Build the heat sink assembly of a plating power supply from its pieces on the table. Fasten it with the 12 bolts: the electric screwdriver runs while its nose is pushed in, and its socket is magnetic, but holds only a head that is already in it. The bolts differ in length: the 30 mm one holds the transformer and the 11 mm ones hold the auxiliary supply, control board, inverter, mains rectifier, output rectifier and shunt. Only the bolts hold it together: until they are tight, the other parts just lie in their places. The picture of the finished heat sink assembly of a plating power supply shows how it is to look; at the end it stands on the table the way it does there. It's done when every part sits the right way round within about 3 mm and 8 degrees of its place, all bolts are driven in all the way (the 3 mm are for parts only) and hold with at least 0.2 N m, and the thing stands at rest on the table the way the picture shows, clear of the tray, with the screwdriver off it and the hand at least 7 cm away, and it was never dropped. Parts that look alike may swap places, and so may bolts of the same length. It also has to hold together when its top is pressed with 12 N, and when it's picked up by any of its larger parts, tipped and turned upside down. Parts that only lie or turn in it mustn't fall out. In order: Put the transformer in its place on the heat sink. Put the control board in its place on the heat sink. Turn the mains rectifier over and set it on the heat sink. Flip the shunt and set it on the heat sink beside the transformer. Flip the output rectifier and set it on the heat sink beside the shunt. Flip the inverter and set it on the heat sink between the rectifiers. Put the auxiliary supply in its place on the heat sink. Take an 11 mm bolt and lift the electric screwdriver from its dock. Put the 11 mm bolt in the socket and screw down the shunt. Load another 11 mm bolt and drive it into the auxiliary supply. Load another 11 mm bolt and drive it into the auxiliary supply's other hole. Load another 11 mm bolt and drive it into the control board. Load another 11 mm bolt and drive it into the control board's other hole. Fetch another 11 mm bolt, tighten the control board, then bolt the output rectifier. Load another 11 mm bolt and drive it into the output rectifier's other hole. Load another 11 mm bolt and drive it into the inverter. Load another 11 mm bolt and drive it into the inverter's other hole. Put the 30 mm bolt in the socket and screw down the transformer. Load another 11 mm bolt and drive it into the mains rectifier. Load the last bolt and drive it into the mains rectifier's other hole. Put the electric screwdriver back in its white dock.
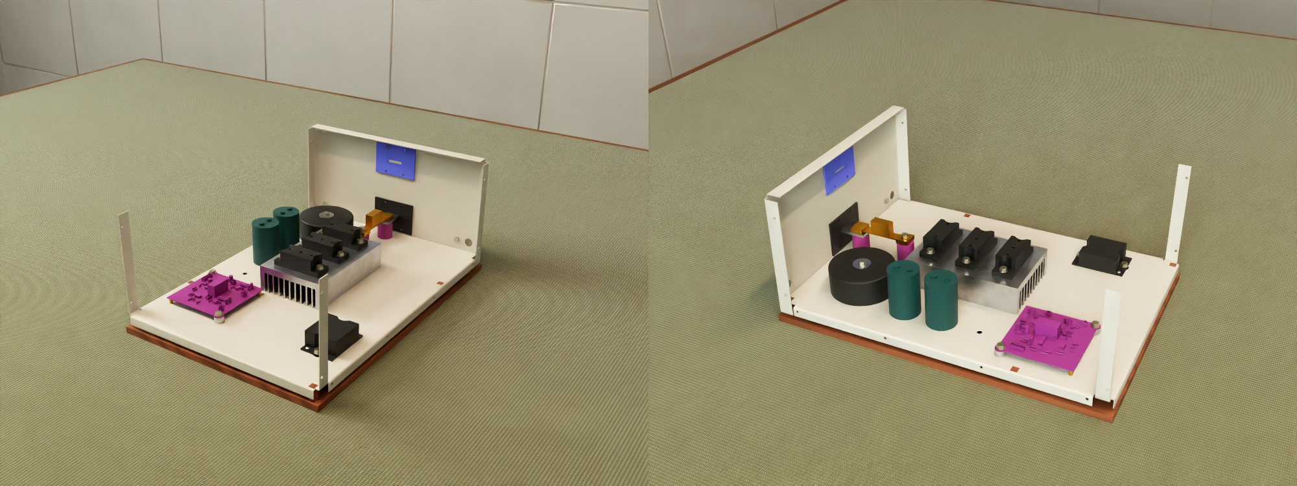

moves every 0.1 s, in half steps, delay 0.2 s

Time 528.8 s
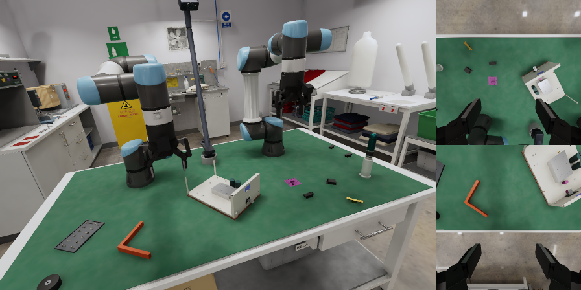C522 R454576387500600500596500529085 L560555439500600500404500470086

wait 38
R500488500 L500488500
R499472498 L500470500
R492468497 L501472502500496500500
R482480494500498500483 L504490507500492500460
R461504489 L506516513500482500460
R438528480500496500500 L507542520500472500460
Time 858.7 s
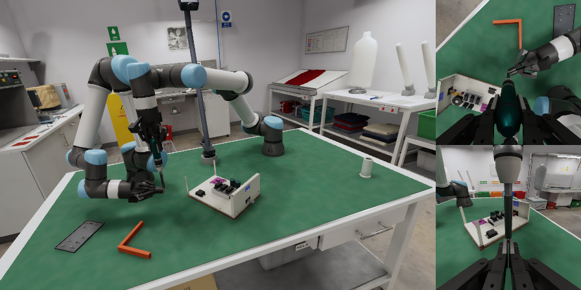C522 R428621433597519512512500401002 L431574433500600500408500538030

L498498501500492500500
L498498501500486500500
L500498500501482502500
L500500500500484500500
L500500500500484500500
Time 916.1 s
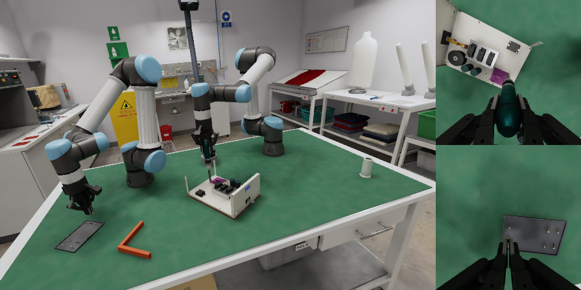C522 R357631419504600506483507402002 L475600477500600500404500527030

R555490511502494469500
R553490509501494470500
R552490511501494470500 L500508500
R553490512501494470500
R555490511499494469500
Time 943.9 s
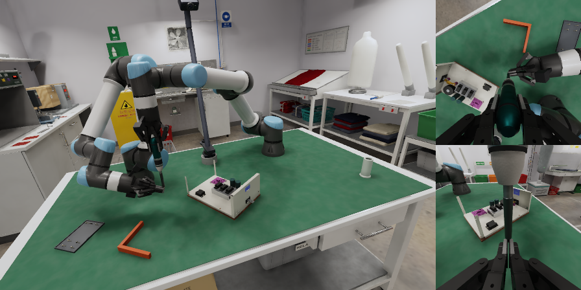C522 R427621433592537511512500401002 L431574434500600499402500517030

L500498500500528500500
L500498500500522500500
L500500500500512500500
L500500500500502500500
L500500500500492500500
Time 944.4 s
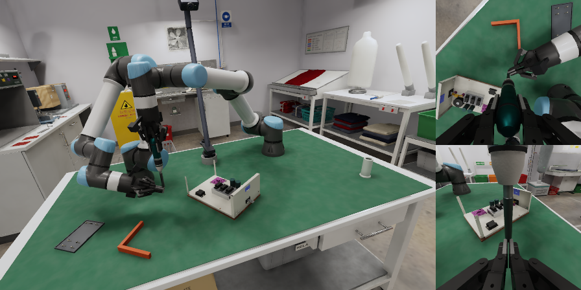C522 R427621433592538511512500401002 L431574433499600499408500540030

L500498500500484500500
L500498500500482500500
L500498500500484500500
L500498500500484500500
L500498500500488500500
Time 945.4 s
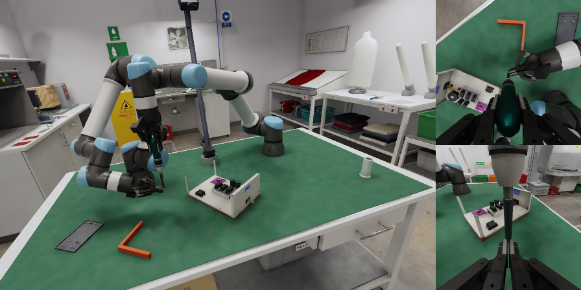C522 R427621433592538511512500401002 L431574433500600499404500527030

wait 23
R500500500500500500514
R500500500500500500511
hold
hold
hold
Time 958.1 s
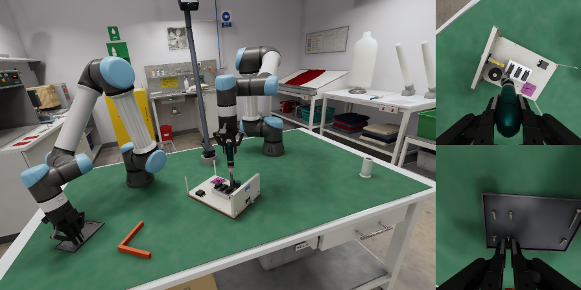C522 R354645395518598496520500598008 L502592452500600499404500527030

L500502500
L500502497
hold
L503500500
R500498500 L501500504
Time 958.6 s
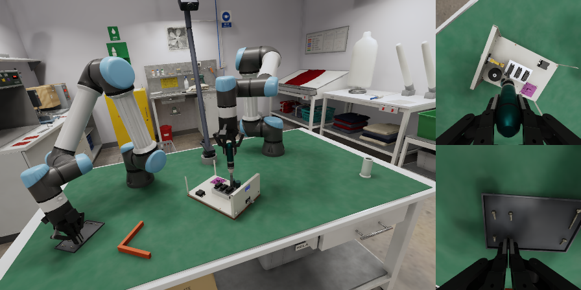C522 R354645395518598496520500598002 L502593452500600500404500527030

R500490500 L498500504
R500482500 L496500501
R500480500 L496500498
R500484500
L502500496
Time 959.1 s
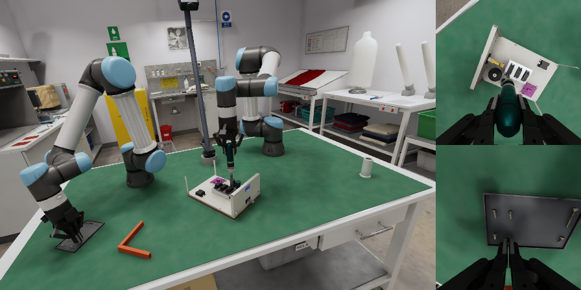C522 R354643395518598496520500598002 L502593452500600499404500527030

L503500497
L503500500
L500500503
hold
hold
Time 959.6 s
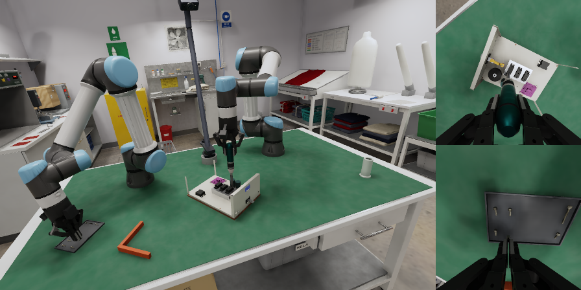C522 R354641395518598496520500598002 L502593452499600500404500527030

hold
hold
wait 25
R500496500 L500502500
R504484502502504499500 L500504500
R508470503505508496500 L500506500
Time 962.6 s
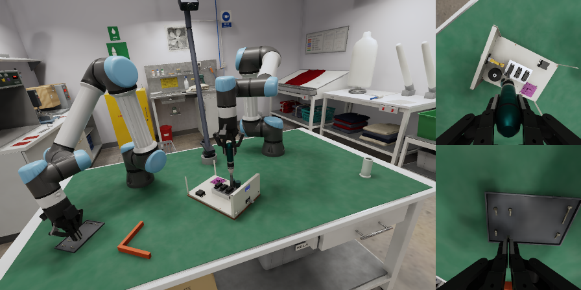C522 R354641395518598496520500598002 L502593452500600499404500527030

R518466508508516493500 L500508500
R525470513512526489500 L500510500
R529476515516530488500
R530482516518532487500
R532484515518532487500
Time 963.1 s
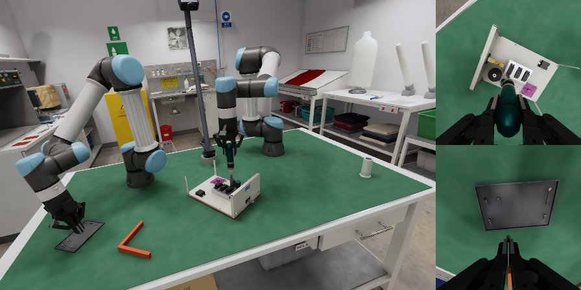C522 R358634397524597499535492593002 L502594452500600500404500527030

R532488515519530489500 L500508500
R530490516519530489500
R530490516519530489500
R532490515521530490500
R532492515522530492500
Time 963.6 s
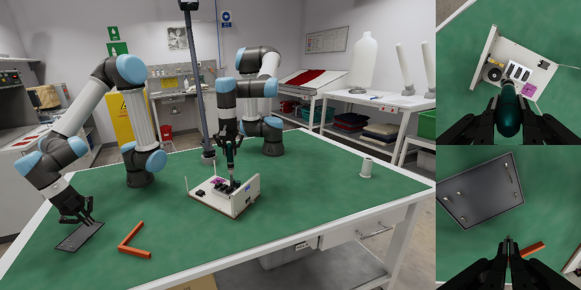C522 R367630402535593507559472576002 L502594452500600500404500527030

R532492515522528492500
R532492515522528492500 L500508500
R530494516523528490500
R530494516525528492500
R532494515525528492500
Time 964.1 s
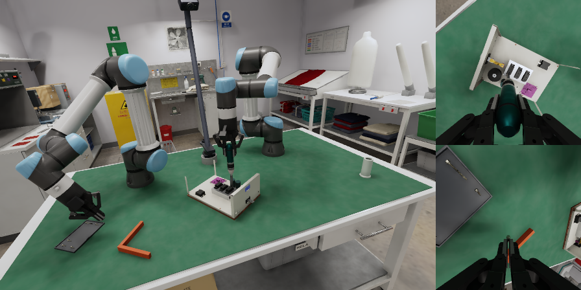C522 R376628406545588514574454550002 L502594452500600500404500527030

R532492515524528495500
R530492516524526495500 L501508502
R530492516526526493500
R532494515527526495500
R532494515527526495500
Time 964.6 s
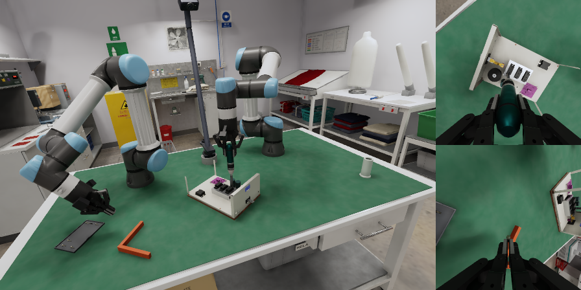C522 R384626410554581521580442517002 L502594452500600500404500527030

R530492516527524495500
R530492516529524496500 L500508500
R532492515529524496500
R530494513529522496500
R532494515531522497500
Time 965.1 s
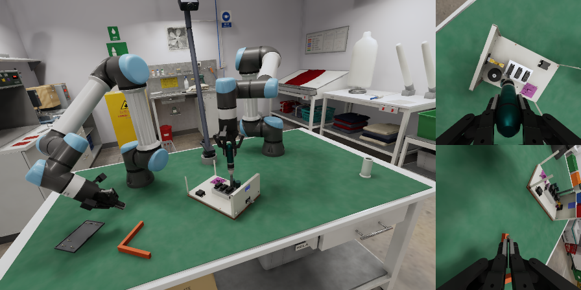C522 R393624415563573527578440482002 L502594452500600500404500527030

R530492516531522497500
R530492516530522498500
R532492515531520499500 L500508500
R532494515533518498500
R532494515533518498500
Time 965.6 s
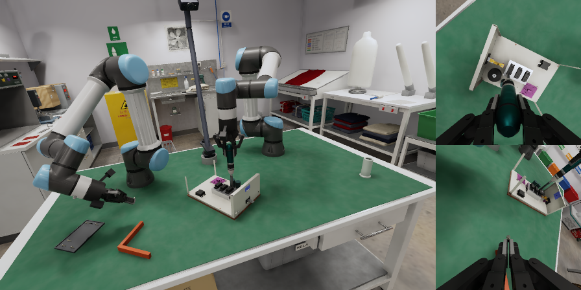C522 R402622419571563533569448450002 L502594452500600500404500527030

R532494515531518499500
R533494516533518501500
R534494518534518500500 L501508502
R534494518534516500500
R537494518534516500500
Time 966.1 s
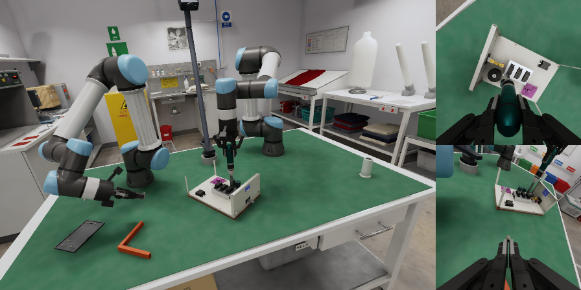C522 R411620423577552538558468425002 L502595452500600500404500527030

R538496520535514501500
R540498521533512501500
R538502520527510500500
R536506517517508501500
R530508516508504501500
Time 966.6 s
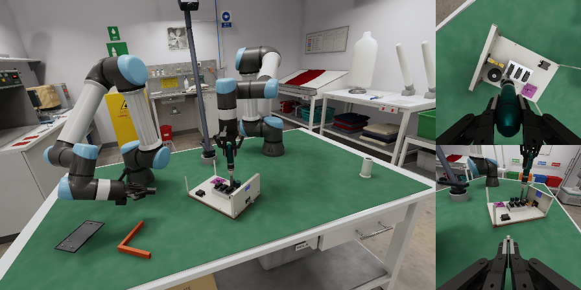C522 R421619429582539542548494412002 L502595452499600499404500527030

R520506511
R514506507
hold
R501502502
hold
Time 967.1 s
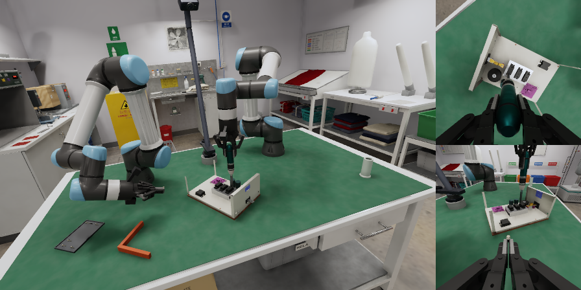C522 R428621432583537542546500411002 L502595452499600499404500527030

hold
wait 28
L498494501
L498474501
L492458499500496500500
L479442494500490500500
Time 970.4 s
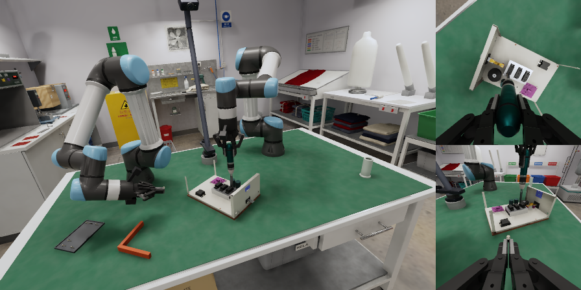C522 R428621432583537542546500411002 L502593452500600499404500527030

L458444489500480500500
L436450481500470500500
L423458479501466502500
L418466479501464502500
L418472479500462500500
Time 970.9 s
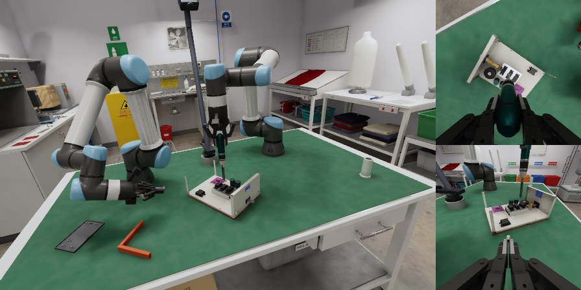C522 R428621432583537542546500411002 L491580449500600499400500509030

L421474479500464500500
L421474479498464501500
L419474477498462501500
L421476479498464501500
L421476479500464503500
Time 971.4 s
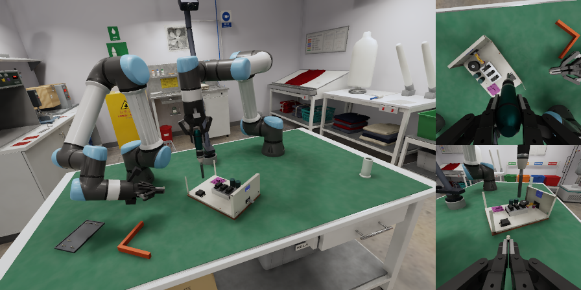C522 R428621432583537542546500411002 L469572443501600499403501474030

L421476479500464503500
L421476479500464500500
L421478479500462500500
L419482477498462501500
L426492479498466501500
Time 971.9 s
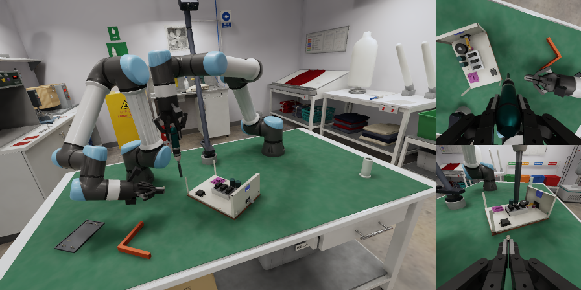C522 R428621432583537542546500411002 L447566438501600499418500443030

L439504484501472502500
L461516489501482502500
L479526494500492500500
L493524498
L499516498
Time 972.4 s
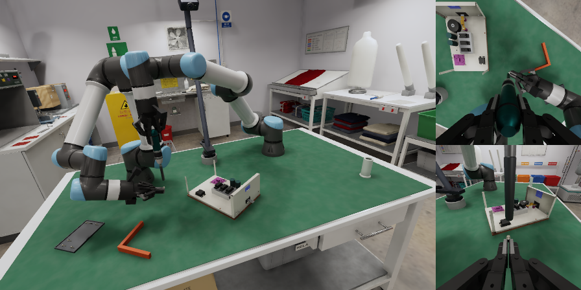C522 R428621432583537542546500411002 L431567433501600499435500424030

L500508500
hold
hold
hold
hold
hold
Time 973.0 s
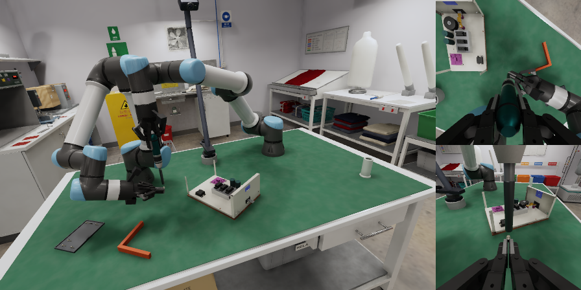C522 R428621432583537542546500411002 L431570433501600499436500424030

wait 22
L500502500
L500510500
L498516501
R500498500 L498512501
L498506501
L500502500
L500502500
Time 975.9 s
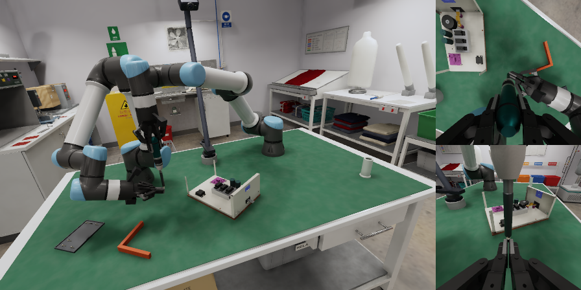C522 R428621432583537542546500411002 L430573434501600499436500424030

hold
L502502499
L500502500
L500502500
hold
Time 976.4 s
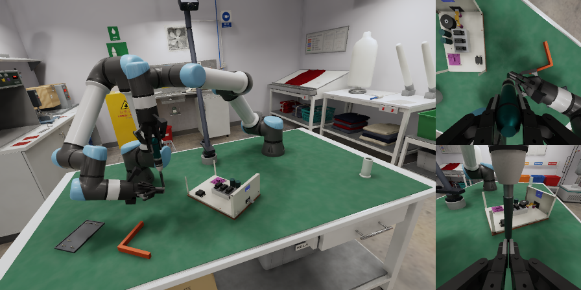C522 R428621432583537542546500411002 L430574433501600499436500424030

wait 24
L500498500
L500498500500504500500
L502500499500516500500
L502502499500526500500
L501502502500528500500
L500500503500528500500
